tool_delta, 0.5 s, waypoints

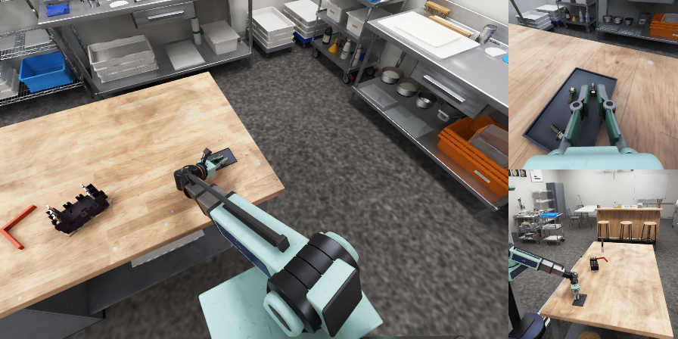R -147 876 671, 56 40 73, 80 0 -61, 12. Base. Camera 899, 0 82 58, 100 0 0

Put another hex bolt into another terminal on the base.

R501500503500500500501 B500500500
